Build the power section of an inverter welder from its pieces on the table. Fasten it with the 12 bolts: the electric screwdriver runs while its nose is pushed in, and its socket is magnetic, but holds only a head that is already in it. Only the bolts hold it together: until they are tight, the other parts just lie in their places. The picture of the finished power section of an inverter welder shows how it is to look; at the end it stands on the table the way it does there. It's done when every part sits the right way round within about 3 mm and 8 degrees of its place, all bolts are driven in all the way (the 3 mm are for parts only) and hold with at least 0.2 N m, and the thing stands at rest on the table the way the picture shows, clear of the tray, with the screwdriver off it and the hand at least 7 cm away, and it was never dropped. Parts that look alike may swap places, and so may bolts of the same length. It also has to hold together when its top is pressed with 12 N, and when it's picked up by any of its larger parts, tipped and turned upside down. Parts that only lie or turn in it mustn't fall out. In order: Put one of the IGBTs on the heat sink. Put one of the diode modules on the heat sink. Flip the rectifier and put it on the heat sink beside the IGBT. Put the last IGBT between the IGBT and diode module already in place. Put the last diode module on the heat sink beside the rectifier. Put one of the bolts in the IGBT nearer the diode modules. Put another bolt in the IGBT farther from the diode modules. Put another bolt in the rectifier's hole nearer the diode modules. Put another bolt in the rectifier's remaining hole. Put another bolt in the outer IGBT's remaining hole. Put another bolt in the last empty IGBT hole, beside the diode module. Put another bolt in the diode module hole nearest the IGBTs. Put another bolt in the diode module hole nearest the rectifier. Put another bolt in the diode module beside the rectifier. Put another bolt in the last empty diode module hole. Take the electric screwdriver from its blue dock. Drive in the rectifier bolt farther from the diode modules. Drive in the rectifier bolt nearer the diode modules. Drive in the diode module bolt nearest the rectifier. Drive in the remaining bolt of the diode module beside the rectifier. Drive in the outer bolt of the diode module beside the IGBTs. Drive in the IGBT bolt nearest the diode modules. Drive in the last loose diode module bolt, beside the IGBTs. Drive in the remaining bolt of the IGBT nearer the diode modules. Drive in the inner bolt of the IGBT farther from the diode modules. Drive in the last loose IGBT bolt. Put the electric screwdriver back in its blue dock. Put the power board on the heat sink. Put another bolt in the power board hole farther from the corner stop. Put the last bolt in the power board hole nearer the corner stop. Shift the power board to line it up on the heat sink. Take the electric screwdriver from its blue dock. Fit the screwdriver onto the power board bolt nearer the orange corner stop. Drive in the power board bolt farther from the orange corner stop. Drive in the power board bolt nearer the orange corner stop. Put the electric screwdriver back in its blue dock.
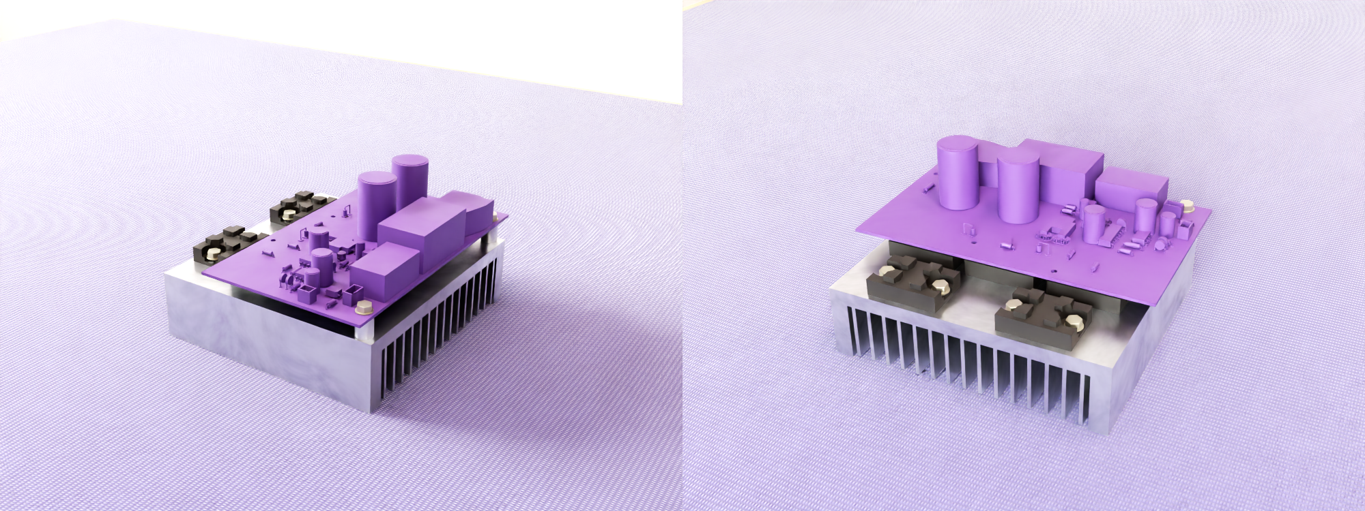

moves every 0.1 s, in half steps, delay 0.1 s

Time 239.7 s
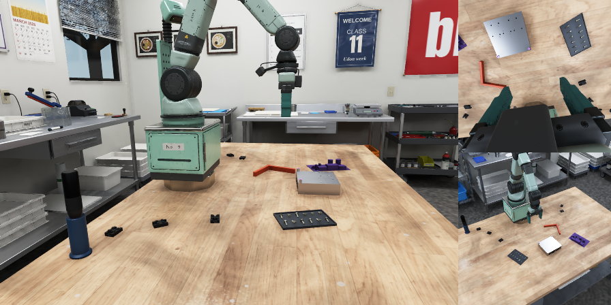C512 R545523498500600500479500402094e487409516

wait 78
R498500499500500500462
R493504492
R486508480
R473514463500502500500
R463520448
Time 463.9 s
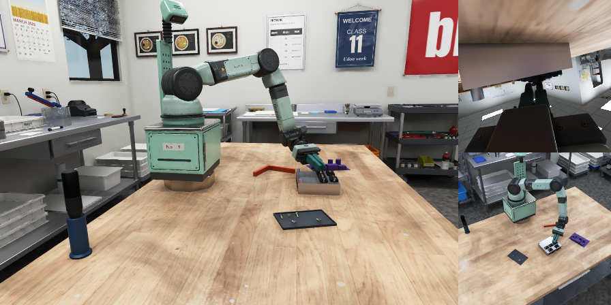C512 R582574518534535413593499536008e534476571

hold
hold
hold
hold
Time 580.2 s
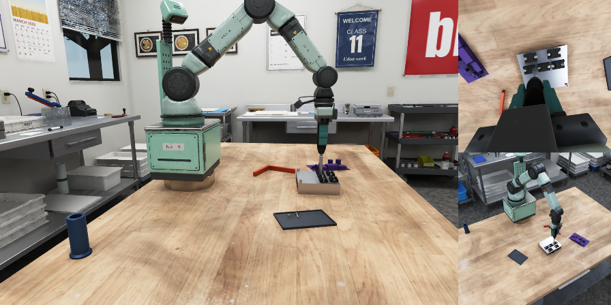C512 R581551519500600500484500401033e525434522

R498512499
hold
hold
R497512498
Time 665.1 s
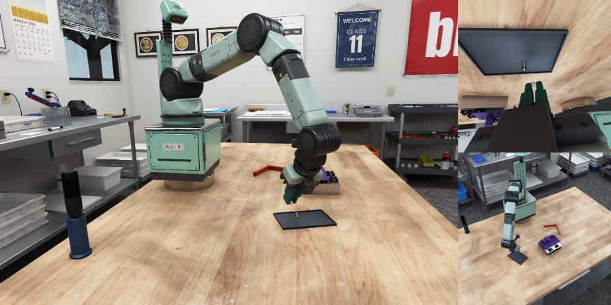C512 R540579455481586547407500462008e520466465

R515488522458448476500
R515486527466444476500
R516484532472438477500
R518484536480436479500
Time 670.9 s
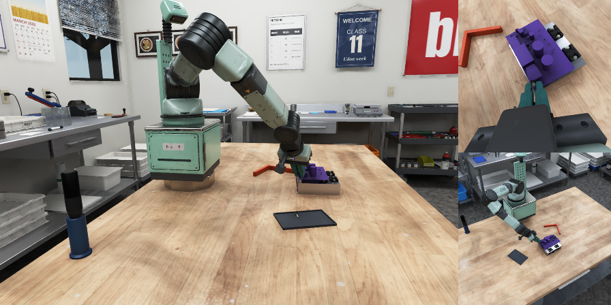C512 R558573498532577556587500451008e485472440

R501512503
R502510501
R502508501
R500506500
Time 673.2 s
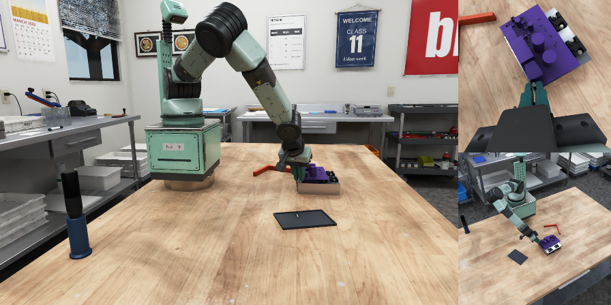C512 R557576498527584547587500451008e496463448

R501500503485500510500
R502502501489500507500
hold
hold
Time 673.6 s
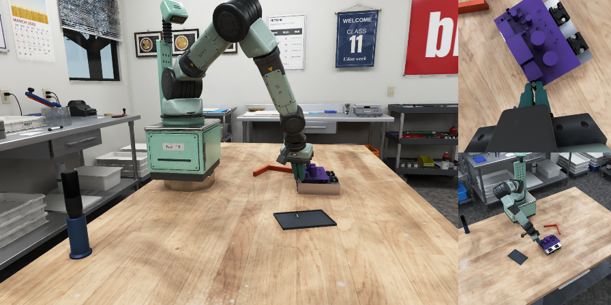C512 R558577499521591535587499451008e506455458

R499500502
hold
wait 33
R501500503500498500515
R501500503500498500504
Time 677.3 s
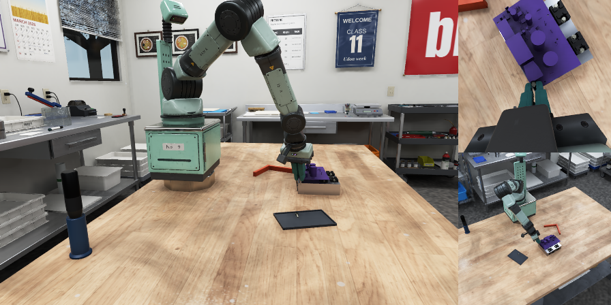C512 R558577499521592535587499451008e506454459

R501498503
R499494502
R500490500
R501484498502502501500
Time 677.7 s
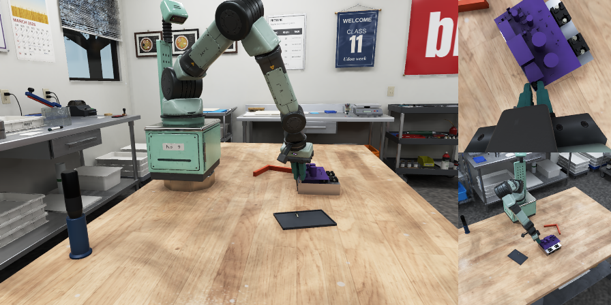C512 R558576499520592535587499451012e506454459

R502476497500504500500
R501468491499512502500
R497466485497522501500
R497466473495536504500
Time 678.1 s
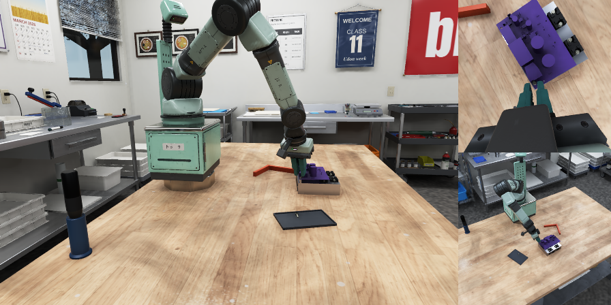C512 R558572498521592534586500448012e504450460

R494470462494548506500
R494474450493560508500
R492480447493566508500
R491484448494570510500
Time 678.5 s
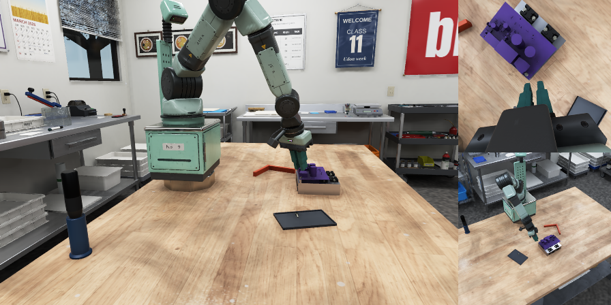C512 R557565491527594523564500423012e502439467

R488488449494570510500
R488492449496570511500
R488494449498570511500
R486500448498570511500
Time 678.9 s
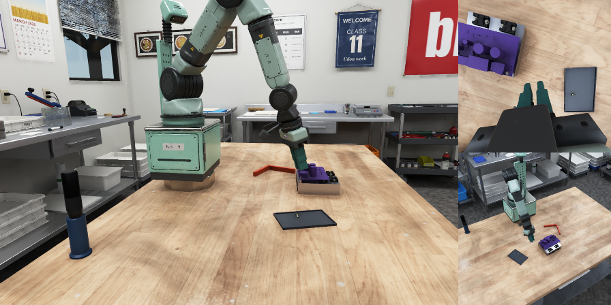C512 R554563480527596505520500402012e505432479

R484506447500570512500
R485510450502568513500
R486512448503570511500
R487516451503570511500
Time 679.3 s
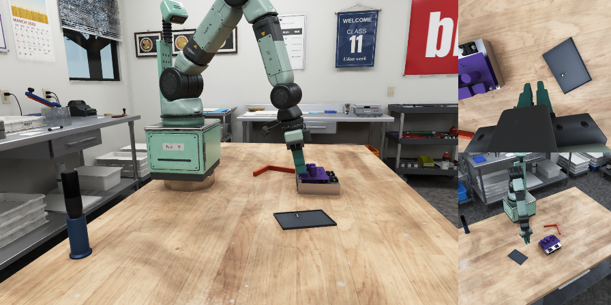C512 R552564470519598494471500404012e511431487

R488522454506570510500
R486526453508570509500
R486528453508568507500
R485534454508570507500e535542495
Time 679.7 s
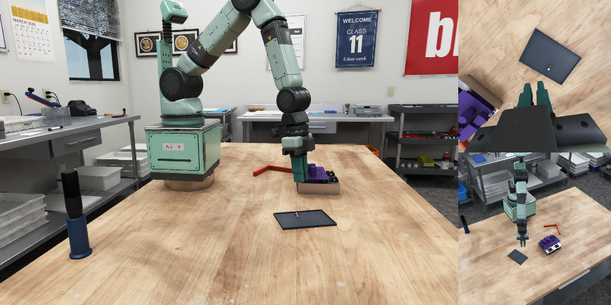C512 R549568460509599492429500430012e518436490

R486538457509568505500
R487544458510566506500
R491544464510556503500
R493540473506544501500
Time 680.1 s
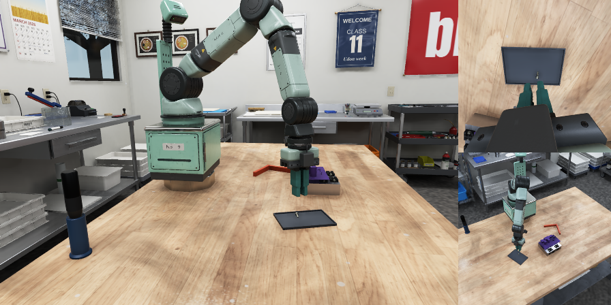C512 R546575450501600496404500472012e524446487

R494532478504532500500
R498524487503518499500
R500516493501508498500
R501508498500502500500
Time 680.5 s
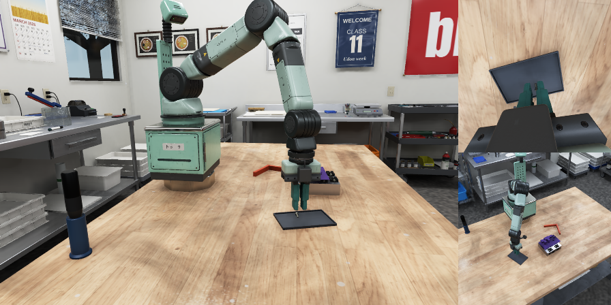C512 R545582446500600500400500496012e527453482

hold
hold
hold
hold
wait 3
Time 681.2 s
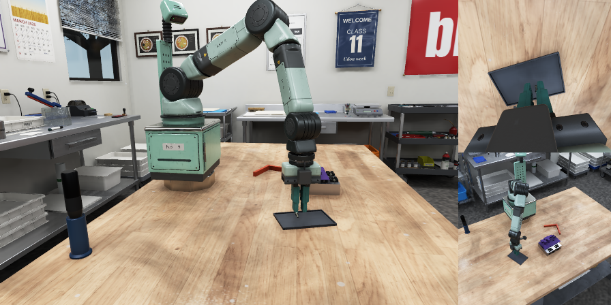C512 R545583446500600500400500497012e527454482

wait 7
R500500500500500500503
R499502506
R499506513500502500500
R499512522
R499516530
R499518525
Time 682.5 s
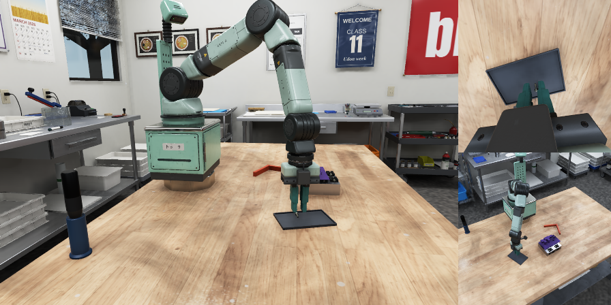C512 R545584448500600500400500498015e527454483

R499516513
R500514504
R499512502
R500510500
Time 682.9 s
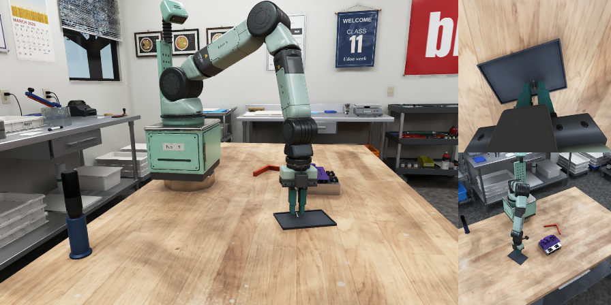C512 R545588451500600500400500498015e528455483

R501506498
hold
hold
R500500500500500500485
